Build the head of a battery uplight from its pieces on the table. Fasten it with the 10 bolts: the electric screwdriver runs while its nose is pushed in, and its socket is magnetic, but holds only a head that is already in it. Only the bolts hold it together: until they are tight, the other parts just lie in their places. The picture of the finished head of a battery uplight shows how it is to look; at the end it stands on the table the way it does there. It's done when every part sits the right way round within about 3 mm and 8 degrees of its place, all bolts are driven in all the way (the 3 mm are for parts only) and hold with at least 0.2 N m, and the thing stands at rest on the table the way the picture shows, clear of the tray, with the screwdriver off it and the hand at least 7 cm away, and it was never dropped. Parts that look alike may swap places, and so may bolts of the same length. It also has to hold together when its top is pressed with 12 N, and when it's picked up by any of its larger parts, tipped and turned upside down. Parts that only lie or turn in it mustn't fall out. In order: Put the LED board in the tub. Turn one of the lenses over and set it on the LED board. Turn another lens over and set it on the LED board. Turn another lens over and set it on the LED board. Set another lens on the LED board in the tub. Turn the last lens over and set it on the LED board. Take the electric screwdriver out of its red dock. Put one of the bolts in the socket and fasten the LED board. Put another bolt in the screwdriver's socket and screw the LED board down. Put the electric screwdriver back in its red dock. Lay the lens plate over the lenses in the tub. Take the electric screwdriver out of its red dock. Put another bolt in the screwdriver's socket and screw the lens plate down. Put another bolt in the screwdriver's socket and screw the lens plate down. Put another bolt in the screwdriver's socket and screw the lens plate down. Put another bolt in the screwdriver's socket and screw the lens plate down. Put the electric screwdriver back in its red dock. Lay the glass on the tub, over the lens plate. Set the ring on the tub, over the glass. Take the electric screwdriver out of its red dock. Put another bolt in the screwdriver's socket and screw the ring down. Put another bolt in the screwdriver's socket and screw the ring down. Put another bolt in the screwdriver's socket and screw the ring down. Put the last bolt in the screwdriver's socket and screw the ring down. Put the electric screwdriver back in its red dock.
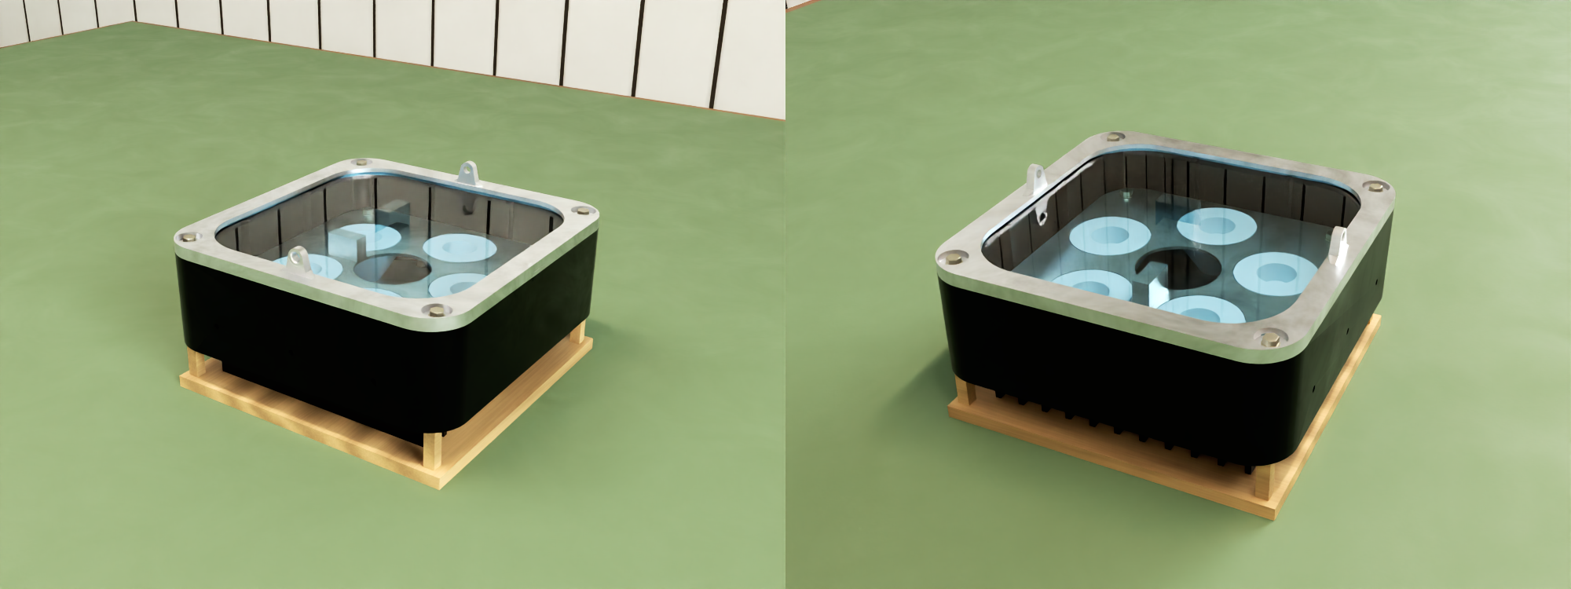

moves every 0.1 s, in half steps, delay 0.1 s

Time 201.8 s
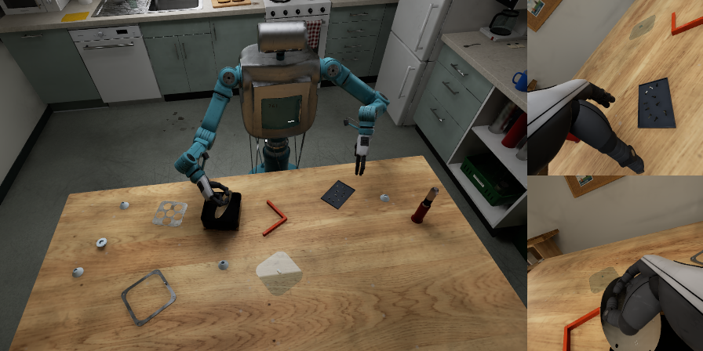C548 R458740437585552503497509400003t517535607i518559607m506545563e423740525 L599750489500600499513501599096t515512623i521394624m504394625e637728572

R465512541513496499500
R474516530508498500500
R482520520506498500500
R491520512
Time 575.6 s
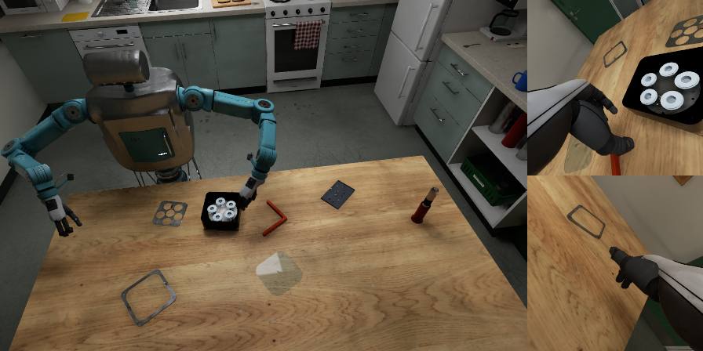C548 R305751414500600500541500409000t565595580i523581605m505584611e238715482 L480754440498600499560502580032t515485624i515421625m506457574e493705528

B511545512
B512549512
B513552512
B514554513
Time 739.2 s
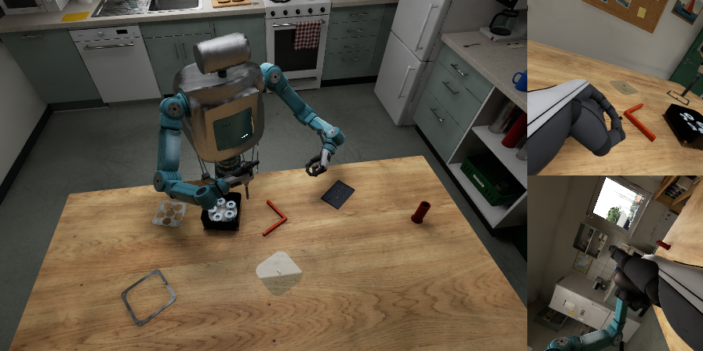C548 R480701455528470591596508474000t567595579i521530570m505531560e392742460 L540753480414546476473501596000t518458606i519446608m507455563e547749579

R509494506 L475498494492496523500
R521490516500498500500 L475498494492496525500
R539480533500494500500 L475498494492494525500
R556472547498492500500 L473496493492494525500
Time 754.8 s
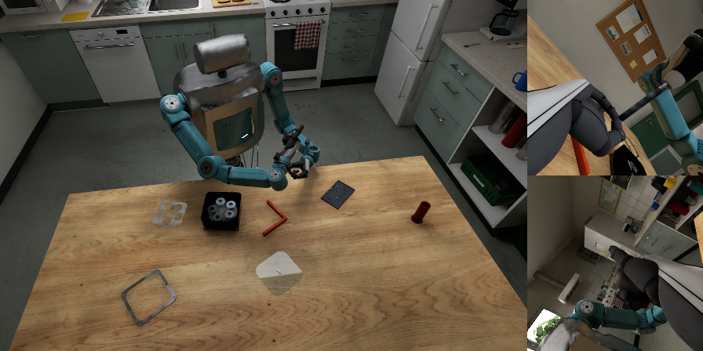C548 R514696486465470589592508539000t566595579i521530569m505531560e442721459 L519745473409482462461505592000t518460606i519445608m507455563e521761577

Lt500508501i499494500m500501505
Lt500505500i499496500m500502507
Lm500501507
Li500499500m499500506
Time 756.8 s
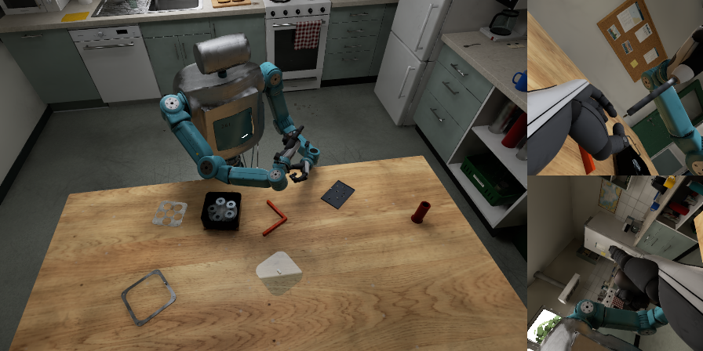C548 R514696486465469589592508539000t566595579i521530569m505531560e442721459 L519749473409483462461505592006t518468607i518438608m507456574e520762577

hold
hold
hold
hold
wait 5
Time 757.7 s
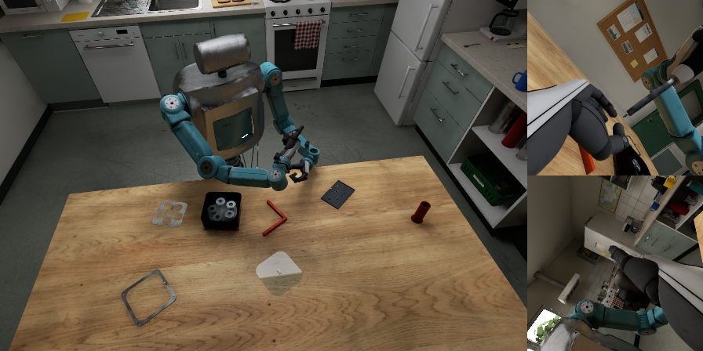C548 R514696486465469589592508539000t566595579i521530569m505531560e442721459 L519749473409483462461505592006t518468607i518438608m507456574e520762577

hold
hold
hold
hold
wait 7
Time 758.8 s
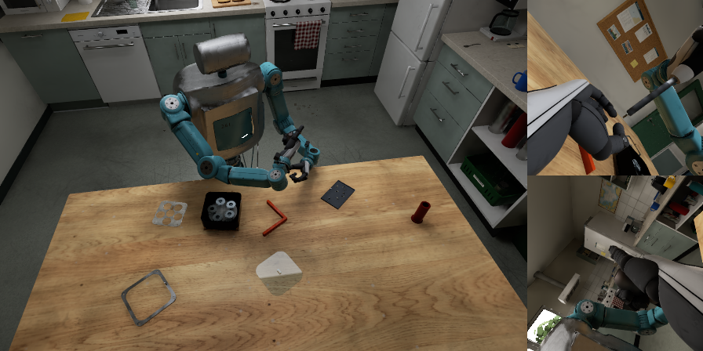C548 R514696486465469589592508539000t566595579i521530569m505531560e442721459 L519749473409483462461505592006t518468607i518438608m507456574e520762577

hold
hold
hold
hold
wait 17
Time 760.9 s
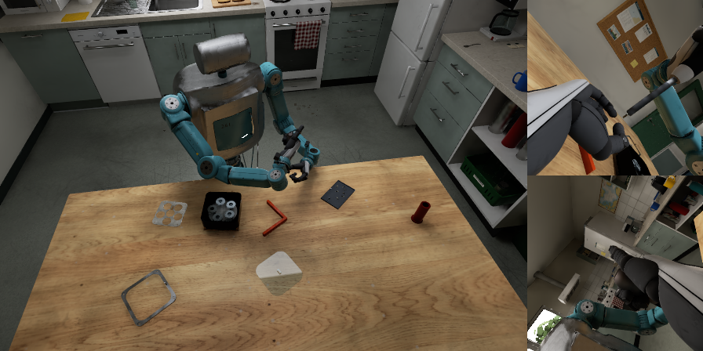C548 R514696486465469589592508539000t566595579i521530569m505531560e442721459 L519749473409483462461505592006t518468607i518438608m507456574e520762577

hold
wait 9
R500494500 L500502502
R500486500 L500506502
R498476500 L500510500500500498500
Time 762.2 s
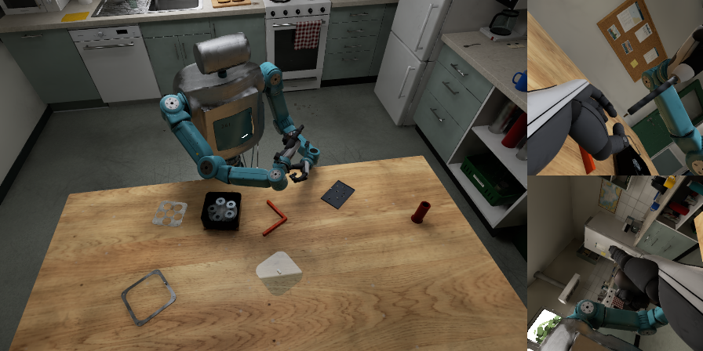C548 R514696486465469589592508539000t566595579i521530569m505531560e442720459 L519750473409483462461505592006t518468607i518438608m507456574e520762577

R497468497 L502514500
R488470489500508500500 L511514507505500489500
R476480479500520500500 L522508512510500478500
R456492464500536500500e404538463 L534500519515502465500
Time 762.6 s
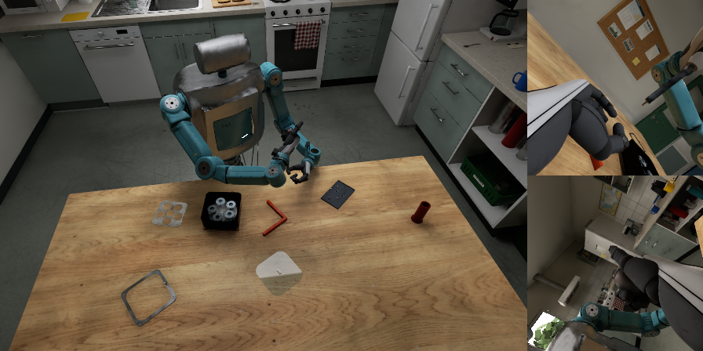C548 R513690485469469590593509535000t566595579i521530569m505531560e441720458 L521753474408489462461505592006t518468607i518438608m507456574e521761577

R438498451500548500500 L544492524520502454500
R427502446500554500500 L548488529524500448500
R425504446500556500500 L552488532524500448500
R425504448498556500500 L552488530524502448500
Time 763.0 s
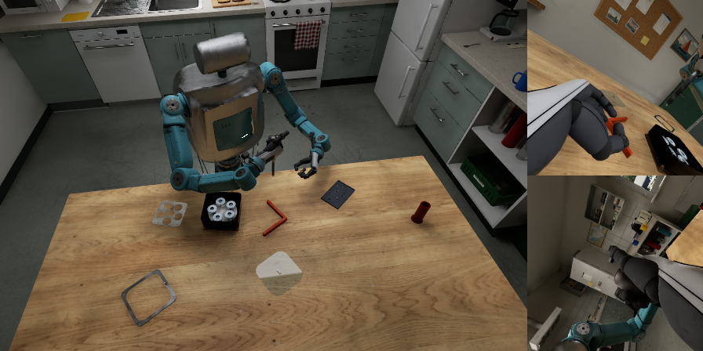C548 R501690475503469595600509500000t566595579i521530569m505531560e415729451 L530753479411527464463504593006t518468607i518438608m507456574e536755584

R424504450498556500500e355510508 L551486527522502446500
R427504448500556498500 L549488527522502446500
R427504448500556498500 L547488526522502448500
R430510449500550500500 L547490526522502448500
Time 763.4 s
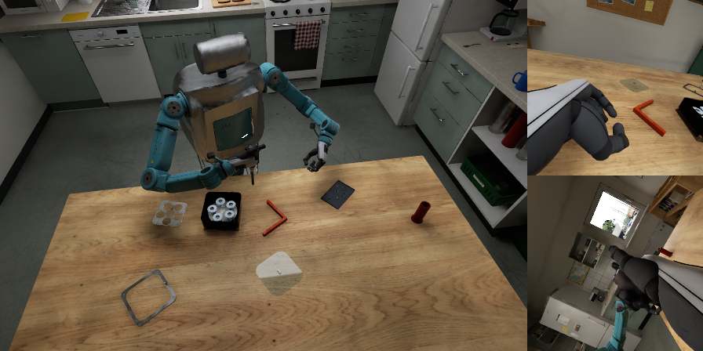C548 R486691463543469585590508457000t566595579i521530569m505531560e384732454 L542752486429565472466503594006t518468607i518438608m507456574e552744589

R434516450500542500500 L547492526522504446500
R437530449500530498500 L544494528522504446500
R439544449500516498500e453514548 L544494530520502445500
R445552451500506500500 L542496529520502447500
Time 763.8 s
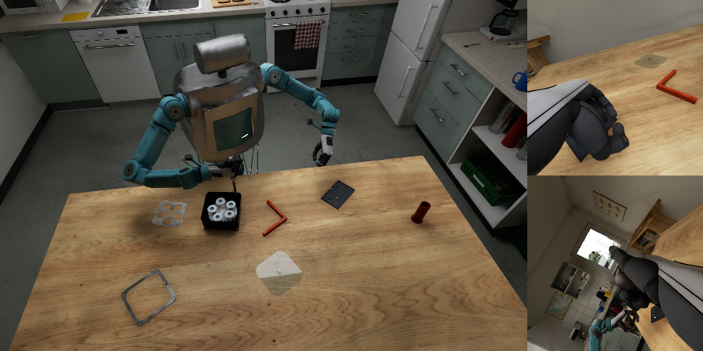C548 R472696452565469569575508434000t566595579i521530569m505531560e362731463 L553751492461591486469501595006t518468607i518438608m507456574e562733591

R447556456 L541496527519504449500
R456558462e507540537 L534498521515504456500
R467558469 L523498514512502470500
R482556481 L515498508506502483500
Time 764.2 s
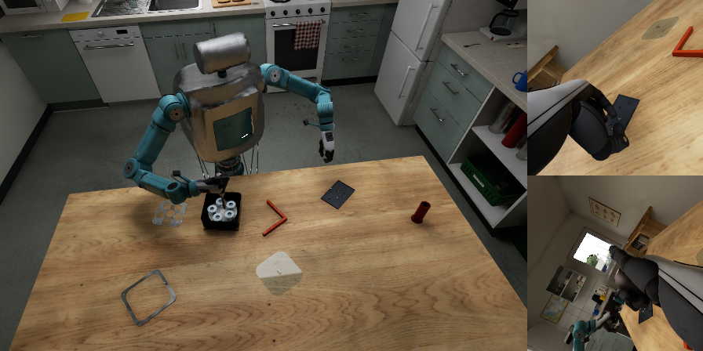C548 R462708443567469568573509432000t566595579i521530569m505531560e359736472 L563751498495600498471501596006t518468607i518438608m507456574e566726591

R494552492
R499550498
R500550498
R502542500
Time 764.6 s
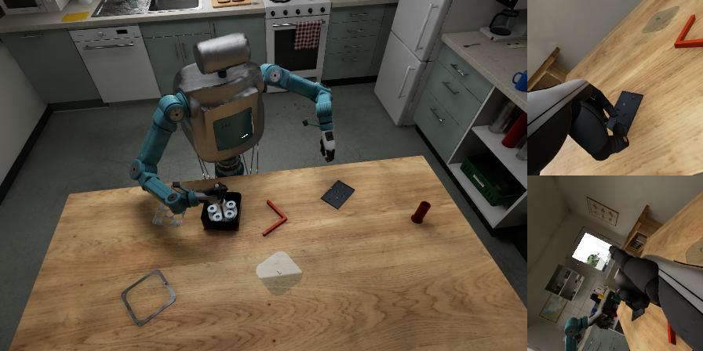C548 R460720441566469568574508433000t566595579i521530569m505531560e362742476 L564751498500600500472500596006t518468607i518438608m507456574e567724591

R502528500
R500514502
hold
R500500500
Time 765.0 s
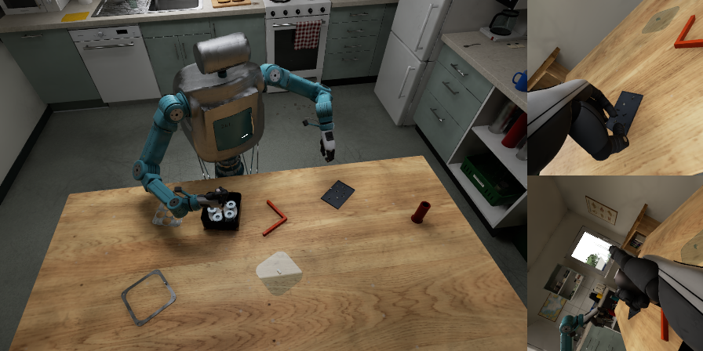C548 R460725441566469569574508433000t566595579i521530569m505531560e363745478 L564751498500600500472500596006t518468607i518438608m507456574e567725590

hold
hold
hold
hold
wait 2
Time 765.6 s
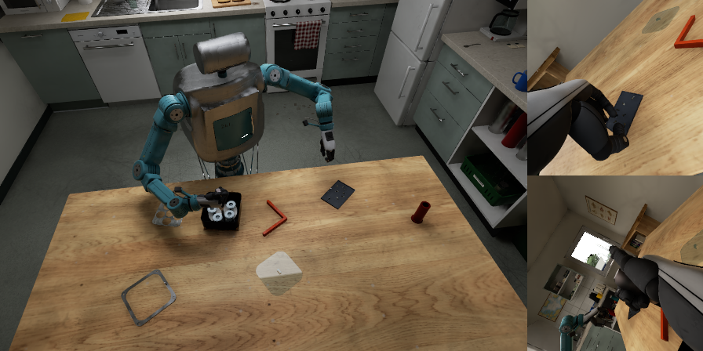C548 R460725441566469569574508433000t566595579i521530569m505531560e364745478 L564751498500600500472500596006t518468607i518438608m507456574e567725590

hold
hold
hold
hold
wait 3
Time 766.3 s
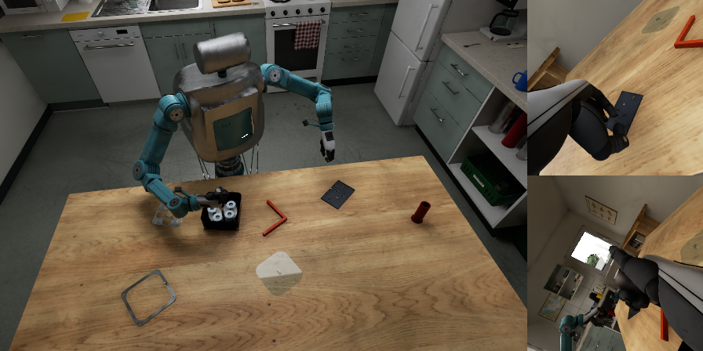C548 R460725441566469569574508433000t566595579i521530569m505531560e363745478 L564751498500600500472500596006t518468607i518438608m507456574e567725590

hold
hold
hold
hold
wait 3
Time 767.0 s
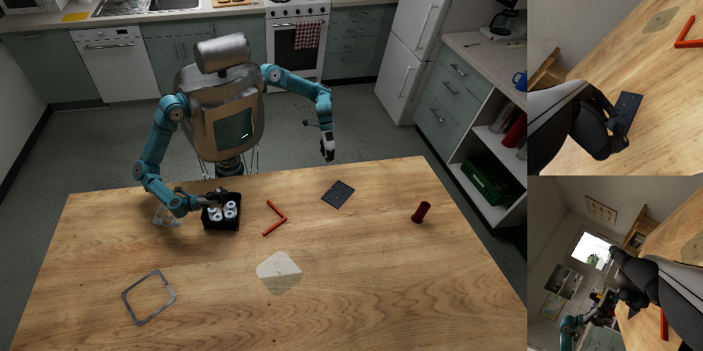C548 R460725441566469569574508433000t566595579i521530569m505531560e363745478 L564751498500600500472500596006t518468607i518438608m507456574e567725590

hold
hold
hold
hold
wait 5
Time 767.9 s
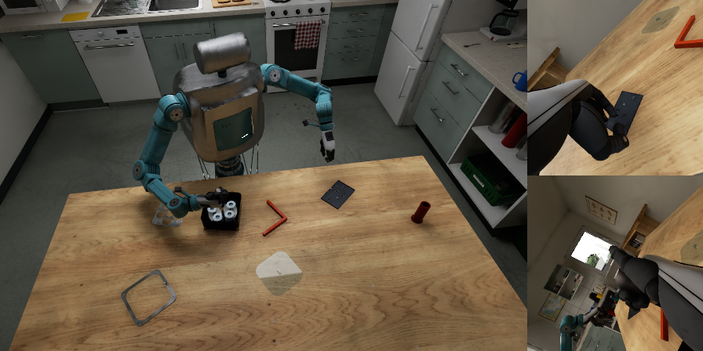C548 R460725441566469569574508433000t566595579i521530569m505531560e363745478 L564751498500600500472500596006t518468607i518438608m507456574e567725590

hold
hold
hold
hold
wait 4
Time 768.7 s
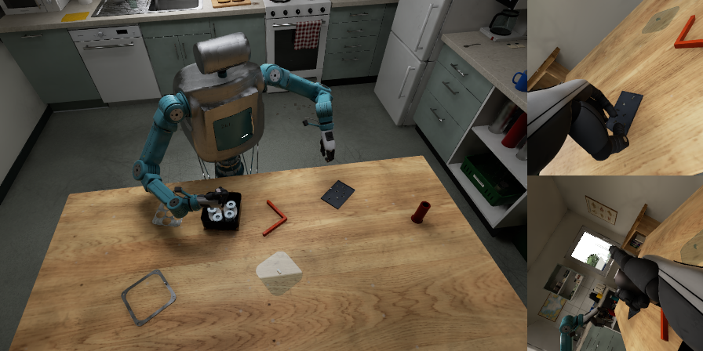C548 R460725441566469569574508433000t566595579i521530569m505531560e363745478 L564751498500600500472500596006t518468607i518438608m507456574e567725590

hold
hold
hold
hold
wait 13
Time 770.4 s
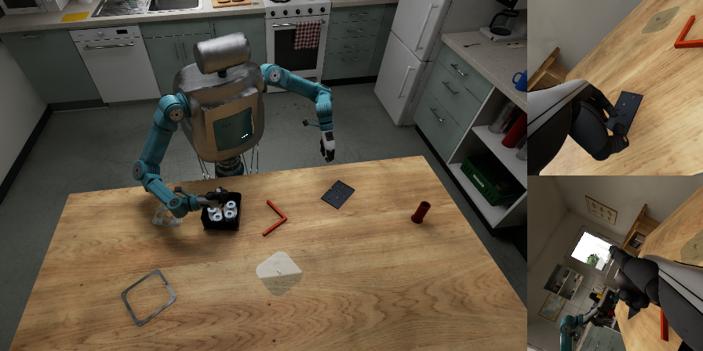C548 R460725441566469569574508433000t566595579i521530569m505531560e363745478 L564751498500600500472500596006t518468607i518438608m507456574e567725590

hold
hold
R500500500
R501504502
R501506504
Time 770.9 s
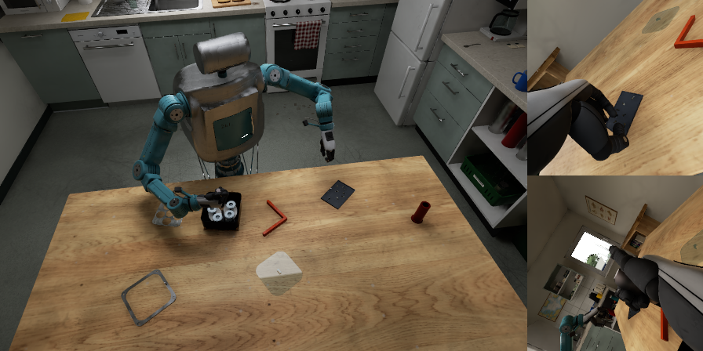C548 R460725441566469569574508433000t566595579i521530569m505531560e364745478 L564751498500600500472500596006t518468607i518438608m507456574e567725590

R501508504
R501508502
R500506502
R500502502
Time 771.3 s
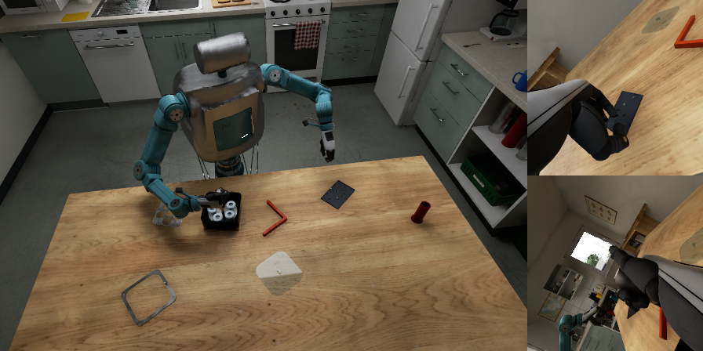C548 R460727441566469568574508433000t566595579i521530569m505531560e364745479 L564751498500600500472500596006t518468607i518438608m507456574e567725590

R500500500
hold
R502498500
R501498502
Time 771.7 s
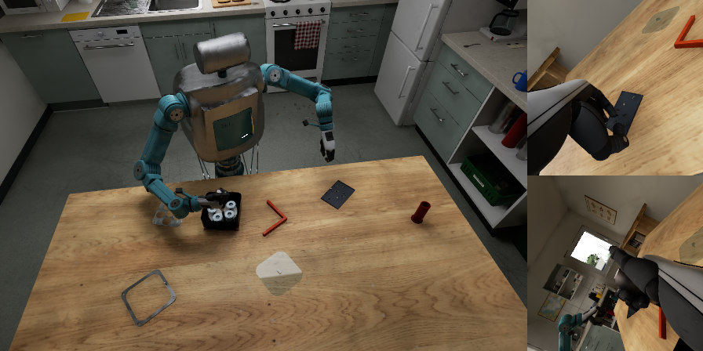C548 R460727441566469569574508433000t566595579i521530569m505531560e364746479 L564751498500600500472500596006t518468607i518438608m507456574e567725590

hold
R498500501
R496500499
hold
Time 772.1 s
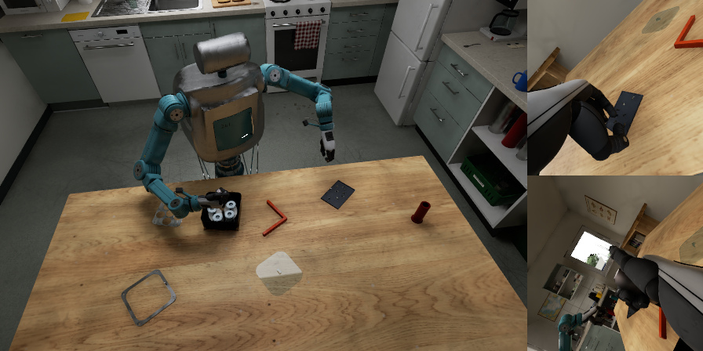C548 R460727442566469569574508433000t566595579i521530569m505531560e364746479 L564751498500600500472500596006t518468607i518438608m507456574e567725590

hold
R502500500
hold
hold
R500500500
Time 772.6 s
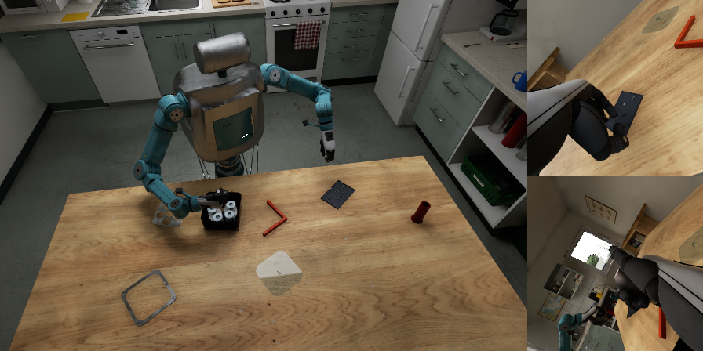C548 R460728442566469569574508433000t566595579i521530569m505531560e364746480 L564751498500600500472500596006t518468607i518438608m507456574e567725590

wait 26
R500500500
R500502500
hold
R502502500
R502502500
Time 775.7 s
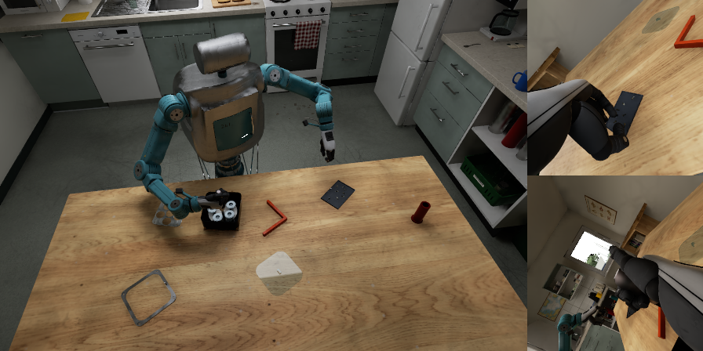C548 R460728442566469569574508433000t566595579i521530569m505531560e364746480 L564751498500600500472500596006t518468607i518438608m507456574e567725590

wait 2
R498502500
hold
R500502500
hold
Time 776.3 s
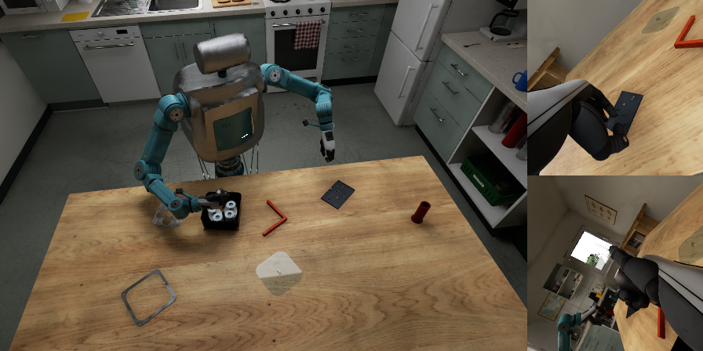C548 R460728442566469569574508433000t566595579i521530569m505531560e364746480 L564751498500600500472500596006t518468607i518438608m507456574e567725590

hold
hold
hold
R498502500
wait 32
R502504500
R502506500
R500508500
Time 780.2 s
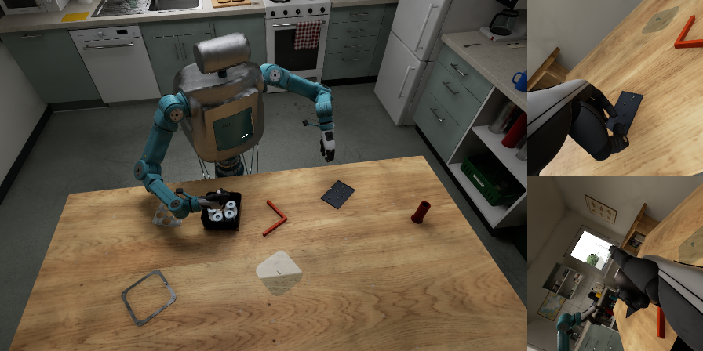C548 R460729442566470569574508433000t566595579i521530569m505532560e364746480 L564751498500600500472500596006t518468607i518438608m507456574e567725590

R500508500
R500508500
hold
R500508500
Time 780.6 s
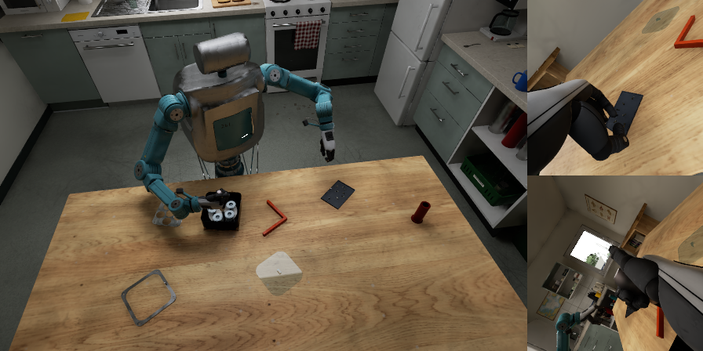C548 R460729442566470569574508433000t566595579i521530569m505531560e364746480 L564751499500600500472500596006t518468607i518438608m507456574e567725590

hold
hold
hold
hold
